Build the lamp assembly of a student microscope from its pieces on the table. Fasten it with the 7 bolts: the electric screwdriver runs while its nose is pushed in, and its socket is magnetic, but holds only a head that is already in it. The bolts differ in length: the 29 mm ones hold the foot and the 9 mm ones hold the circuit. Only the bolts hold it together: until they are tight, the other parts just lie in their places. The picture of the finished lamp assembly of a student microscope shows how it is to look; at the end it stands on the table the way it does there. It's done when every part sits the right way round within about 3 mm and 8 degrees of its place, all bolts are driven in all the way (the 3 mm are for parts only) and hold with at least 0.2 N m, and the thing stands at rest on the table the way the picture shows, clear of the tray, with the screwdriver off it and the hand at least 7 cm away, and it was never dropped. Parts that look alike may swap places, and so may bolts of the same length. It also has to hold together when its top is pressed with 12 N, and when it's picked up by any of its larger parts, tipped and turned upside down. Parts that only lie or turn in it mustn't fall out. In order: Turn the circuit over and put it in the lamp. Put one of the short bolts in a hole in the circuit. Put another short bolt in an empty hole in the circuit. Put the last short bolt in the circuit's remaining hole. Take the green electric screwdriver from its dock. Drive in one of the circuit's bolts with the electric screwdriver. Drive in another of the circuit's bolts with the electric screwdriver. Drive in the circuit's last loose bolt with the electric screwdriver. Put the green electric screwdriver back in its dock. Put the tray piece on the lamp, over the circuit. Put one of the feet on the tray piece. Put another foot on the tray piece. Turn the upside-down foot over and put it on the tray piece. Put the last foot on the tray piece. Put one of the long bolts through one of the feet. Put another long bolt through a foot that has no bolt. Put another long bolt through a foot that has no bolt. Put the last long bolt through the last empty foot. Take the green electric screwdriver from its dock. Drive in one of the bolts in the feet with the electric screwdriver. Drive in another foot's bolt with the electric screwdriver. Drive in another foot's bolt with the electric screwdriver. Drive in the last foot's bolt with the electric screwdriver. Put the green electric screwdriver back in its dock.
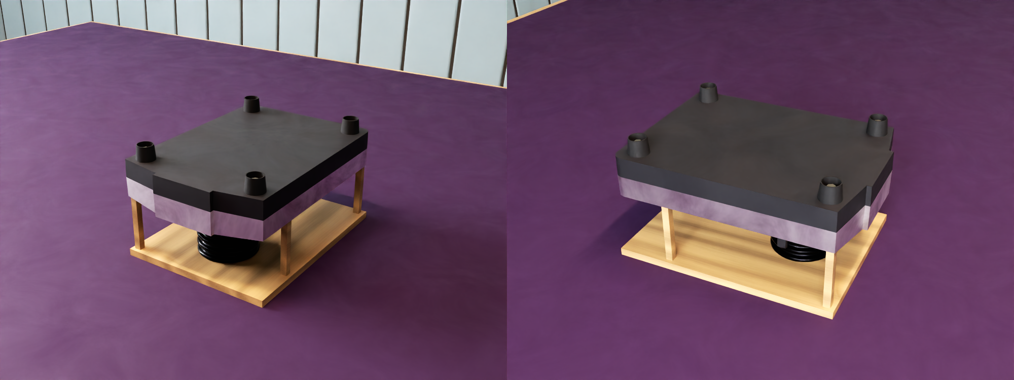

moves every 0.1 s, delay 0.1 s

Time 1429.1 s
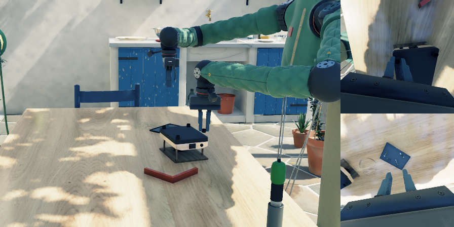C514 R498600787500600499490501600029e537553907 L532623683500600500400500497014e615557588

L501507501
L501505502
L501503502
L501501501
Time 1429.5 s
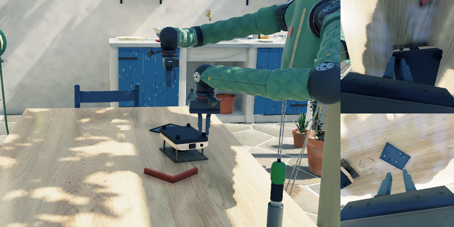C514 R498600787500600499490501600029e537553907 L532626683500600500400500497014e615559589

hold
L500499501
hold
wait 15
L501499501500500501509
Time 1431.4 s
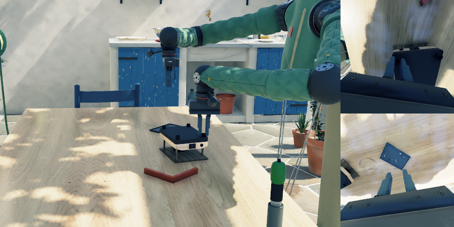C514 R498600787500600499490501600029e537553907 L532627683500600500400500497014e614559589

hold
hold
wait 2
L501497501
L501494501
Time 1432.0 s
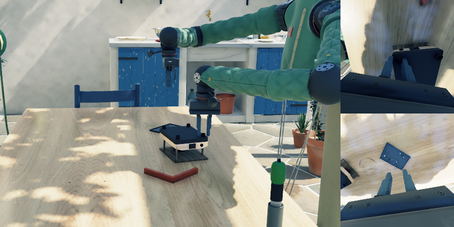C514 R498600787500600499490501600029e537553907 L532627684499600500400499497023e615559589

L501490501
L501487501
L501485501
L501485500
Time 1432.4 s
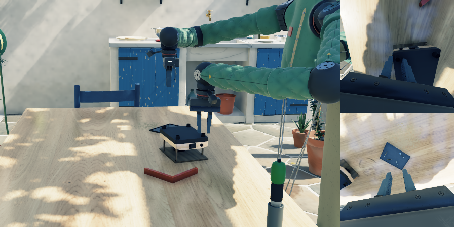C514 R498600787500600499490501600029e537553907 L532624684499600500400499497023e615558588

L501489500
L500493501
L500495501
hold
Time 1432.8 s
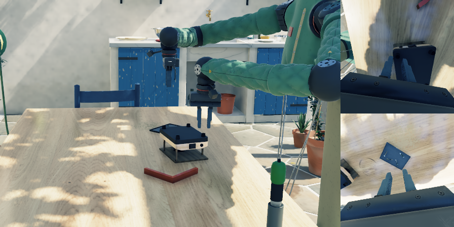C514 R498600787500600499490501600029e537553907 L532619683499600500400499497023e615556588

hold
hold
hold
hold
L501499501
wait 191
R501499501500499501500
R501502502499498502500
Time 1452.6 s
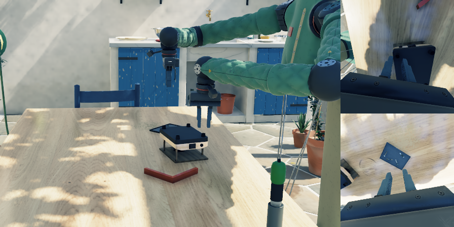C514 R498600787500600499490501600029e537553907 L532619683499600500400499497023e615556588

R501506504498497503500
R502511505497496505500
R502515506495494508497
R503519507493492510500
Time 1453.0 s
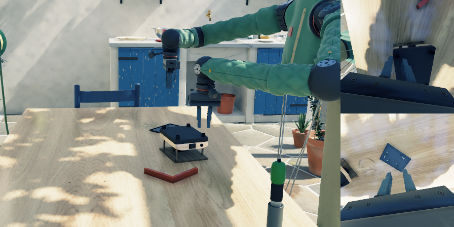C514 R498603788495600497486502599029e539554910 L532619683499600500400499497023e615556588

R504522509493491511500
R504522509493490511497
R504521508493490511500
R505523508493491512497
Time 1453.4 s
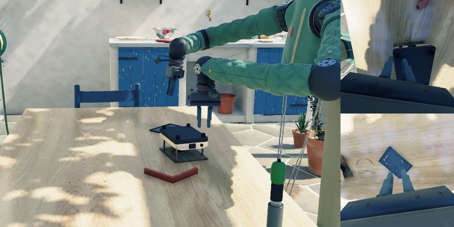C514 R500612791481597486472508596023e548558919 L532619683499600500400499497023e615556588

R504521508493491512500
R504521508494491512497
R504521508495492512500
R504521508495492513497e520506515
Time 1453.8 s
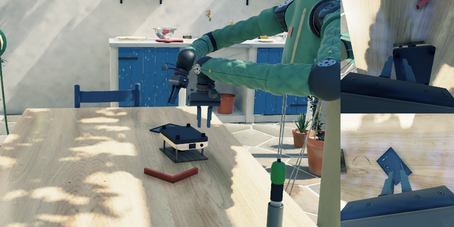C514 R501622794466590474457510590017e559562928 L532619683499600500400499497023e615556588

R504520508495492513500
R504520508495492513497
R505520507496492513500
R505516507496493512500
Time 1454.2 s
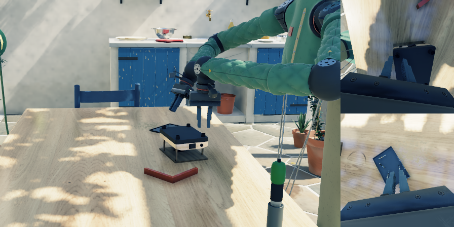C514 R503632797453580463444506583011e569565935 L532619684499600500400499497023e615556588

R504513505497495509500
R502508504498497506500
R502504502498498504500 L501499500
hold
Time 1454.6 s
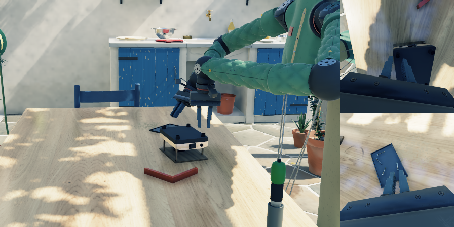C514 R504638799446572456437500578011e576567938 L532619684499600500400499497023e614556588

R501500500
hold
hold
hold
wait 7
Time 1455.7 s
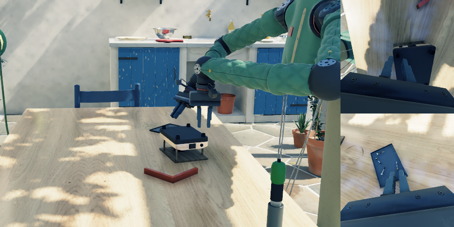C514 R504639800445571455436500577011e577568939 L532619684499600500400499497023e614556588

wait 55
R500500499
R498502498
R496505495
R494507493500501500500
R492509493
